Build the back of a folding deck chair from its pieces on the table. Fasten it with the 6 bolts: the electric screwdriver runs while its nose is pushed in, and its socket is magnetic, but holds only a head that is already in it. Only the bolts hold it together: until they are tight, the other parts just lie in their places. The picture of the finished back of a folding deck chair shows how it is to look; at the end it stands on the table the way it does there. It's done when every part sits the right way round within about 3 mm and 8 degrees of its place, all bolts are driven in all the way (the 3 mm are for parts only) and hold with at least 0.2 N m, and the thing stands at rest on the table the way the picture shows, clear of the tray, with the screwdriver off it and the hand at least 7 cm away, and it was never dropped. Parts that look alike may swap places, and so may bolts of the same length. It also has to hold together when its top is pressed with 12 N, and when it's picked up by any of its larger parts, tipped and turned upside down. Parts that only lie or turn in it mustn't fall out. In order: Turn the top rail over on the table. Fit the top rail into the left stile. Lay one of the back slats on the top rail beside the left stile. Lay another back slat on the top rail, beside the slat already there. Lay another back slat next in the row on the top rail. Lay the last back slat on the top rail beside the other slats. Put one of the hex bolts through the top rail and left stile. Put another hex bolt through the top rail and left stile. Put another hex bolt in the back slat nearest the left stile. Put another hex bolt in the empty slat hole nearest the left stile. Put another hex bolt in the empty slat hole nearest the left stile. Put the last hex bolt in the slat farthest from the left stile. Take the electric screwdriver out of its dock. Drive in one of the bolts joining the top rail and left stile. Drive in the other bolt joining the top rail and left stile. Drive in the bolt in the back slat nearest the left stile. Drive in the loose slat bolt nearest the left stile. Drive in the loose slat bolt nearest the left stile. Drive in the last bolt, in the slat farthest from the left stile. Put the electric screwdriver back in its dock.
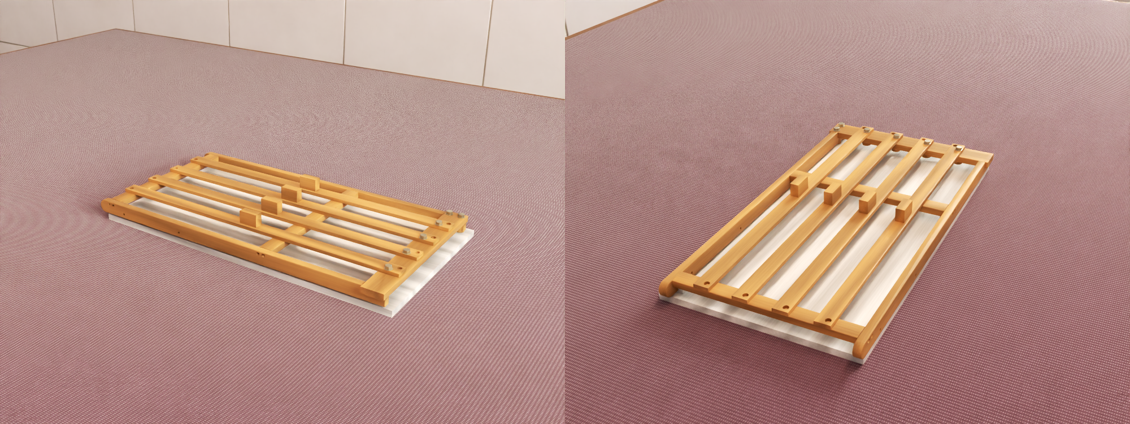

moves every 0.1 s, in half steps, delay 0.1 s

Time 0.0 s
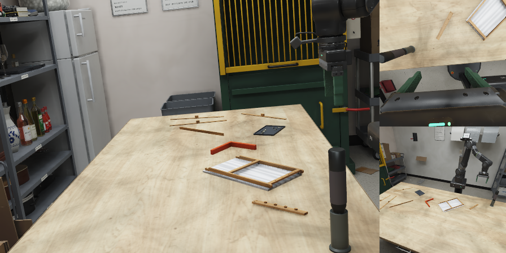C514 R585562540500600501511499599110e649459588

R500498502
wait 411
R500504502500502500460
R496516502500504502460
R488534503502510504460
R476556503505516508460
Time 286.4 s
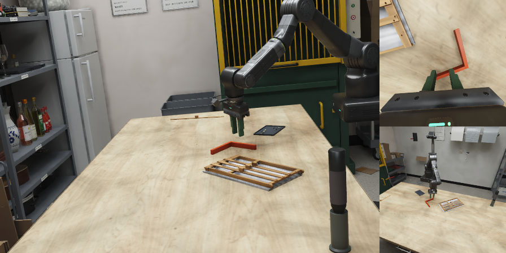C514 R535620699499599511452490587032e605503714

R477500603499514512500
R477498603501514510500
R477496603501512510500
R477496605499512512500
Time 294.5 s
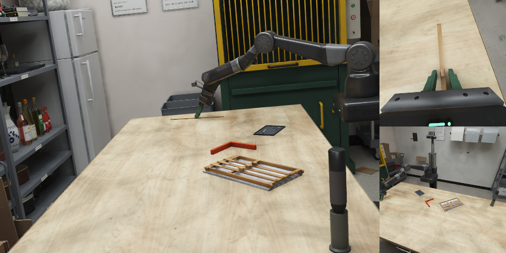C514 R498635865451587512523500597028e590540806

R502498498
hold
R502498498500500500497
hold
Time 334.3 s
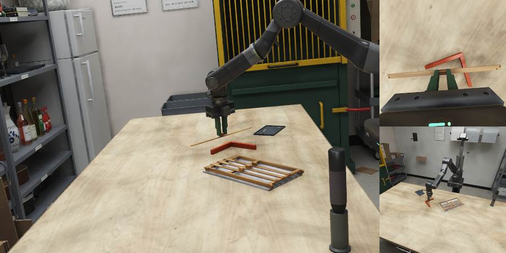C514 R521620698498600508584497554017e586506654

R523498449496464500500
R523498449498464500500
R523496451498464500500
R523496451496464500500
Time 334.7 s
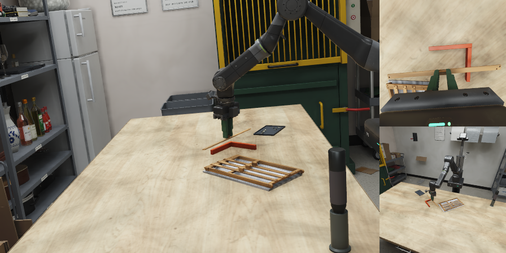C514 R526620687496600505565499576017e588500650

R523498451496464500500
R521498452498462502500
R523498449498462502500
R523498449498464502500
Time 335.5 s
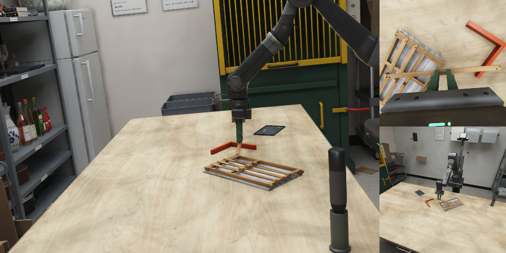C514 R536619664492600497511504599017e594489639

R521500450498464504500
R521498450498464504500
R521498450498464504500
R521498452499464506500
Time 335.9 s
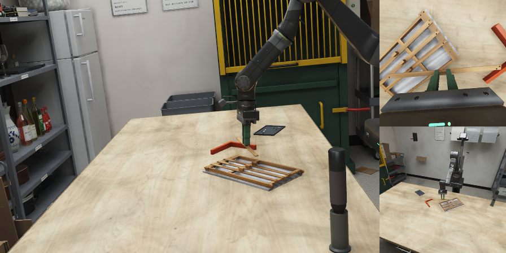C514 R540620655491599494486505599017e596487635

R521498452501464506500
R523500451501464506500
R525502451499464506500
R523510453498464504500
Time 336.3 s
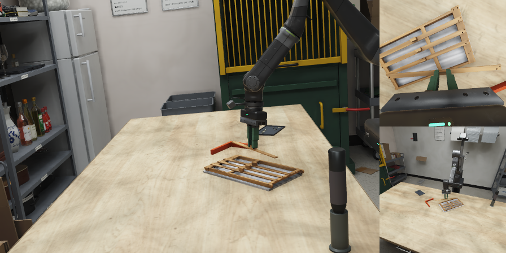C514 R544620644488599491459503591017e598484629

R521522455501466506500
R519528468500476504500
R510526485500488502500
R504520496
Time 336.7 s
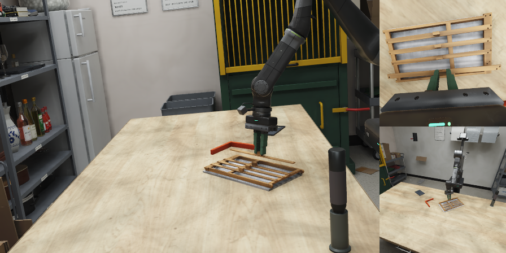C514 R549624635487598488438501579017e598485625

R502512500
R502504500
hold
hold
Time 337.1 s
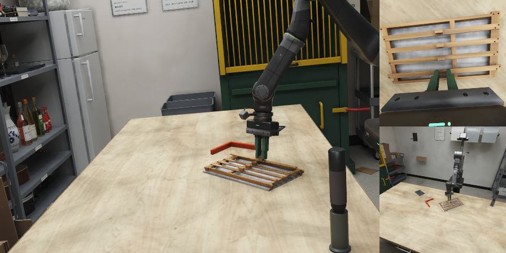C514 R549628634487598488437501578017e596487625

hold
hold
hold
R502500500
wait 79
R500500500
R500504498
R500506496500500502500
R498506496
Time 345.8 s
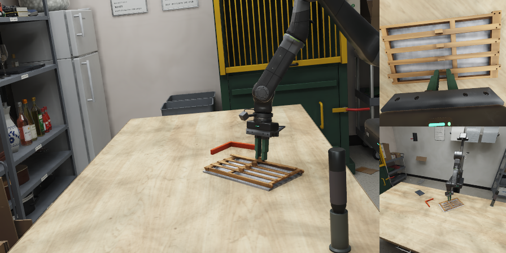C514 R549628634487598488437501578017e595487625

hold
R500502500
hold
hold
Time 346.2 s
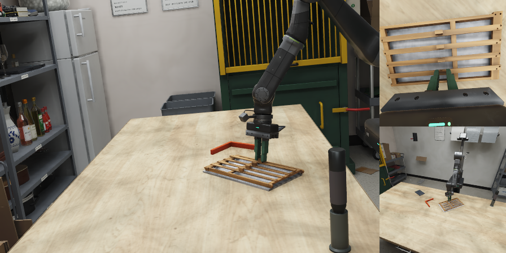C514 R548629633486598488437500578017e594488624

hold
hold
hold
R502498500
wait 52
R502502500
R500506500
R500508500
hold
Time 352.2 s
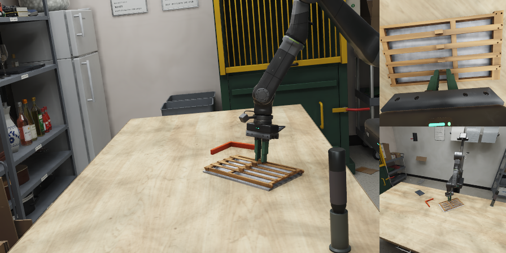C514 R548630633486598488437500578018e594488624

hold
hold
hold
hold
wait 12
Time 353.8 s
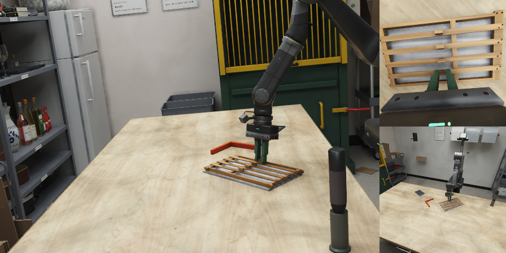C514 R548630633486598488437500578017e594489624

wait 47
R502502500500500500514
R502502500500500500513
hold
hold
hold
hold
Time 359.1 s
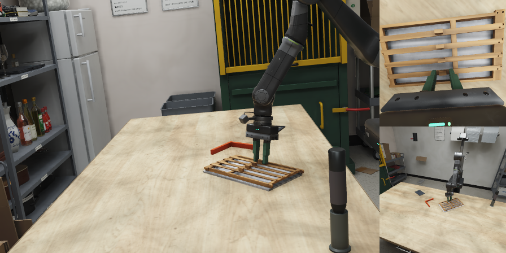C514 R548631633486598488437500578031e593489624

hold
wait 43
R502494500
R502482502
R503466512
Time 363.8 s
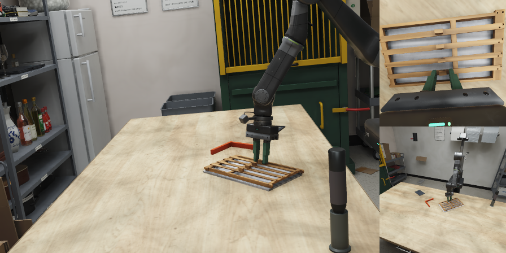C514 R548630633486598488437500578030e595488624

R510450533498500502500
R514448557498500502497
R517466581498500502500
R518488597498498502500
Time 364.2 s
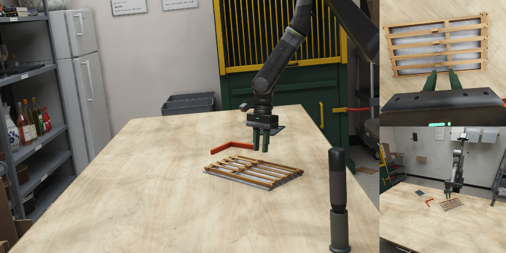C514 R550621640485598487437500578030e600482629

R519498601496498504497
R519502601
R517500601498500502497
R515498601498500504500
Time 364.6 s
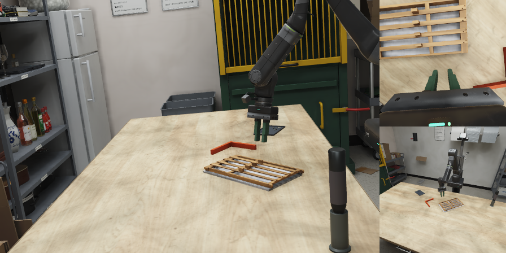C514 R554620665483597485436501577021e603483648

R519500601498498504497
R523502602498498502500
R523502602498500502497
R523500600498500504500
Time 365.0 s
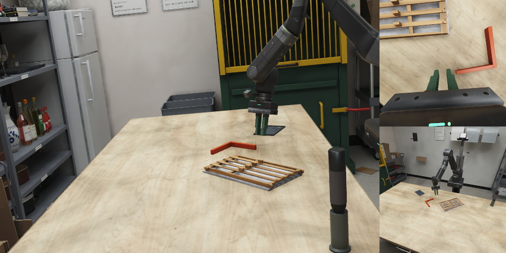C514 R557620685480596482435501576018e605485659

R522500598498500504497
R520498596498500502500
R518500595498498502500
R516500595498498504500
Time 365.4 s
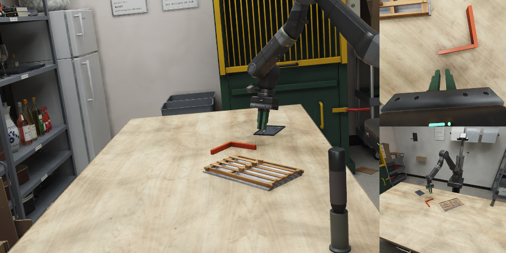C514 R562620707478596480435501576012e609490673

R518500597
R520500598498500504500
R520500598
R520508594498500502500
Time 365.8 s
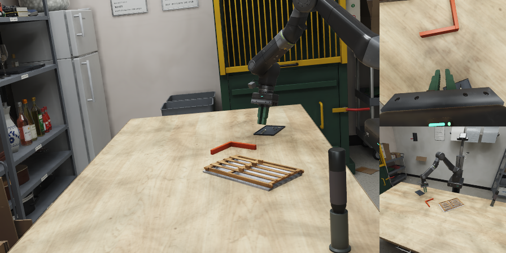C514 R566621732475594478434500575012e614499689

R519526584498500502500
R517536565
R507532531500500502500
R503522506
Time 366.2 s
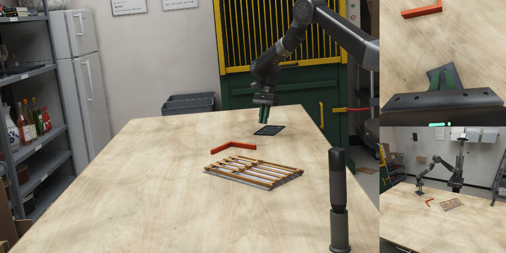C514 R570627749474594477434501575012e615510699

R502514498
R502506498
hold
hold
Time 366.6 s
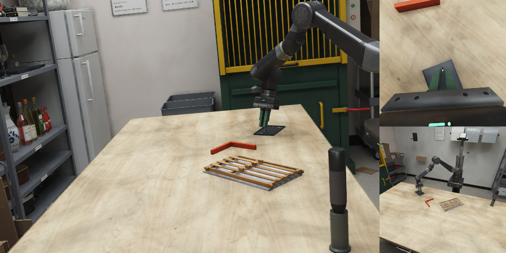C514 R570630749474594477434500575012e614511700

R502498498
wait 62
R500504496500504500500
R500514496500510500500
R499520494502514500500
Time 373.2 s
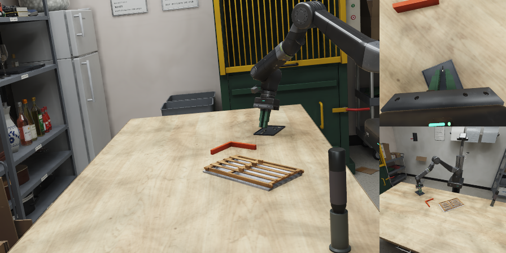C514 R569631749473594477436500577012e614512700

R499522494502514500500
R499518494500510502500
R500514498
R500508500500502500500
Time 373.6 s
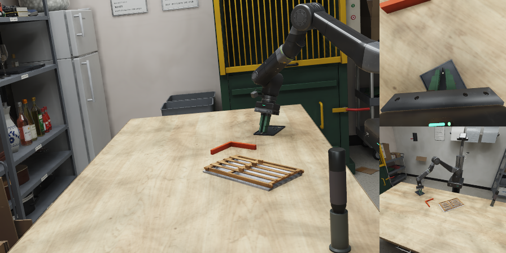C514 R569636748471594480443500582012e613513700

hold
hold
R502502498
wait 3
R502502498500500500497
hold
hold
R502502498500500500507
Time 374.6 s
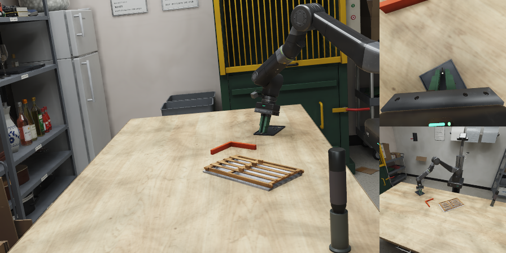C514 R569636748471594480443500582012e613514700

hold
R502502498500498500497
hold
hold
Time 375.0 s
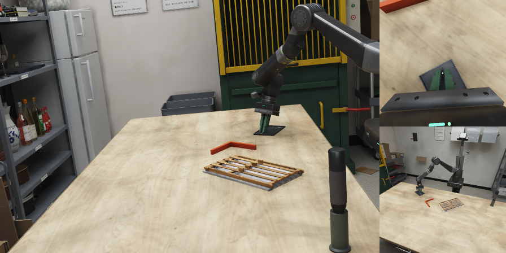C514 R569636748471594480443500582009e613514700

hold
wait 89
R502496498
R502482498
R497458492500504498500
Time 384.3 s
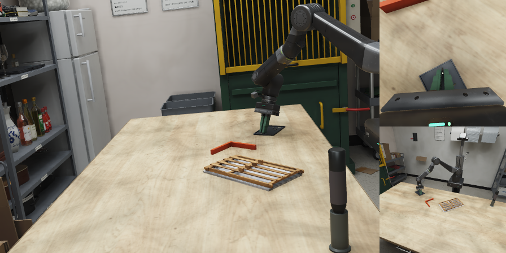C514 R569636748471594480443500582006e613514700

R490434481494510497500
R482432468487516495500
R473456457483524492500
R466478449479528488500
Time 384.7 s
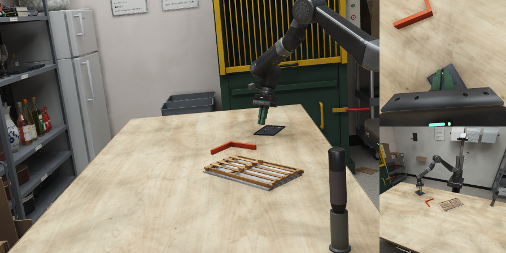C514 R567624745471593478449505586006e614506696

R464488449479528488500
R466494449479528488500
R466496447479528488500
R464496447478528486500
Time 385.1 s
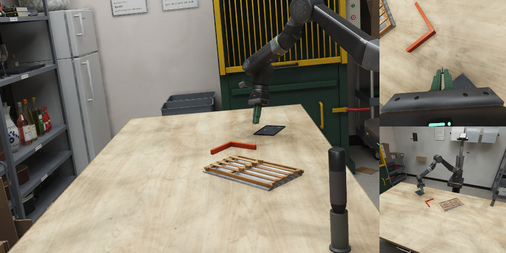C514 R558621732475591468473525593006e609506691

R466496449478528486500
R468498447480528486500
R468500449480528484500
R466498449480528482500
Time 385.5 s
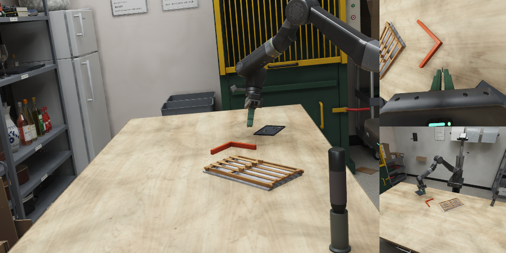C514 R551621723477588460494540591006e605507688

R466496449480526482500
R466494449480526484500
R468496449480526482500
R468498449480526480500
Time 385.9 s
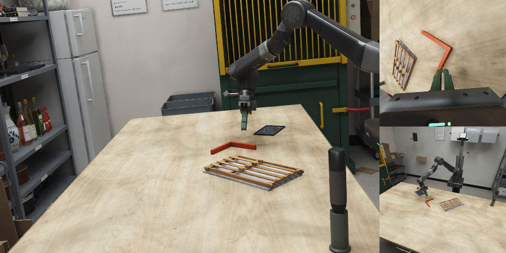C514 R543620712479585451518553583006e600510685

R466496449482526480500
R466494449482526480500
R466494447482524480500
R468496447482524480500
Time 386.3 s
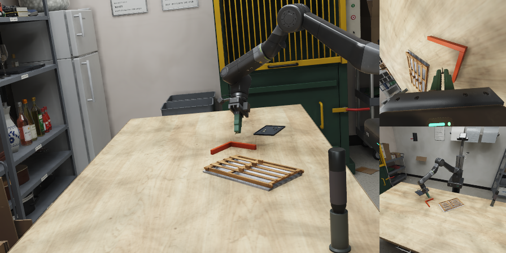C514 R535620699482579442546559566006e594513680

R468496447482524478500
R466496447482524478500
R464496449481522476500
R467494451481522476500
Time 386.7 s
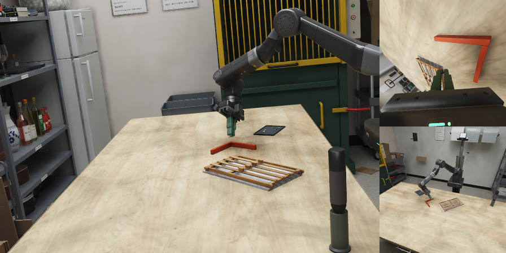C514 R528619689484574435564558550006e591516677

R467494453483522476500
R467494451483522476500
R466496449481520474500
R466496449483520474500
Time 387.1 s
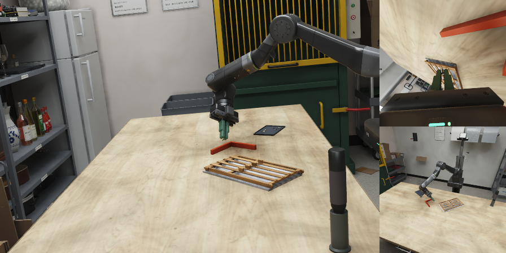C514 R520618678487568428582549531006e586521674

R466496447483520474500
R466494449483520474500
R468498449483518472500
R468498449483518472500
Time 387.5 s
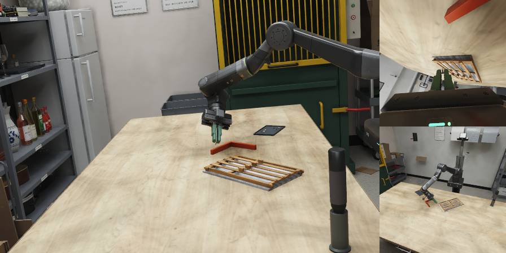C514 R511618666489559420595530510006e580528669

R466498449485518471500
R467504451485516471500
R471522453485514471500
R478532462488512479500
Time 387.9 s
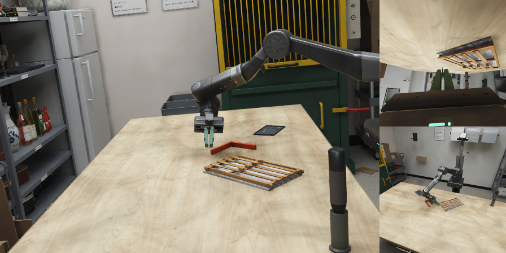C514 R504619655492552415600508496006e576537665

R490530479495506490500
R499520494498502498500
R502512498
R502506498
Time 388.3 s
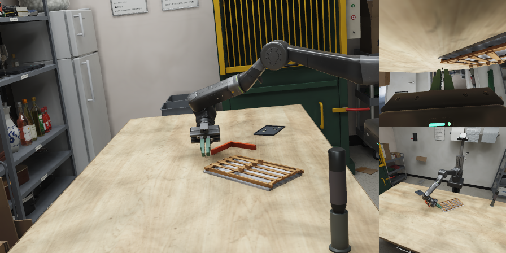C514 R501625652492549413600500491006e574542665

hold
hold
R502498500
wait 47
R502498498
R501498490
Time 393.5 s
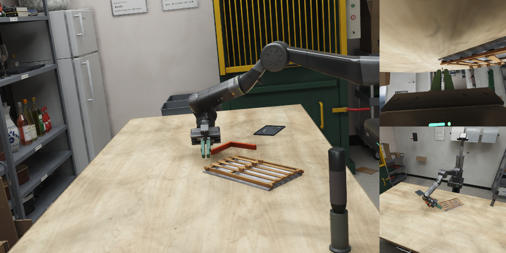C514 R501626652492548413600501491006e574543665

R500500480502500500500
R499500468
R500502458502502498500
R500504464
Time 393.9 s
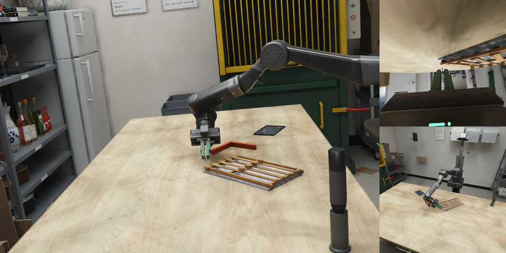C514 R501626648492549413600500491006e574541663

R499504476
R499504488
R499504492
hold
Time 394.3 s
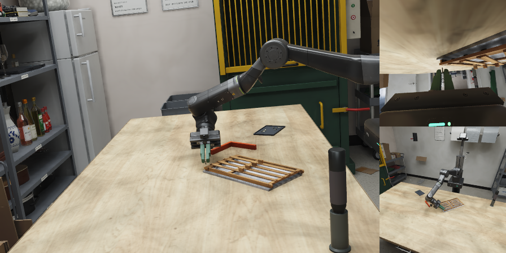C514 R500627642492550414600499491006e573540659

hold
hold
hold
R502498498
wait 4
R502500500
R502502498
R502506498
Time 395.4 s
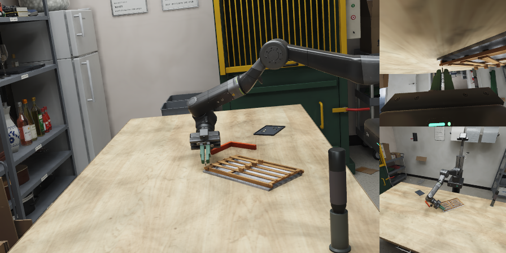C514 R500628641492550414600499490006e573541659

R502508498
R502506498
hold
R502500500
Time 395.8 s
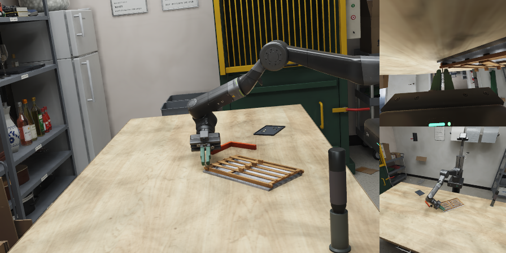C514 R500629641492550414600500490006e572542659

hold
hold
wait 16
R504498502
R506498501
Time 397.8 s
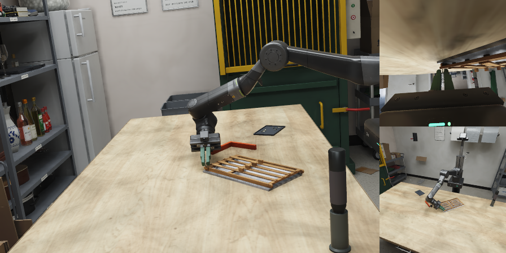C514 R500629641492550414600499490006e572542660

hold
hold
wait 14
R502498500502500500505
hold
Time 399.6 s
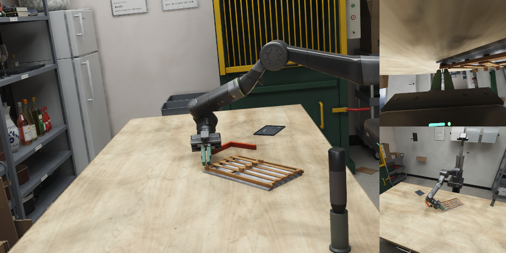C514 R501629642492550414600500490006e572542660

hold
hold
hold
hold
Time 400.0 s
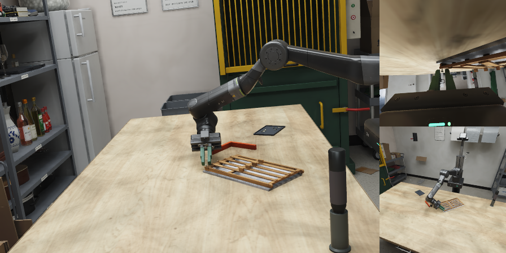C514 R501629642492550414600499490011e573541659

hold
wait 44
R502496498
R502486498
R502472500
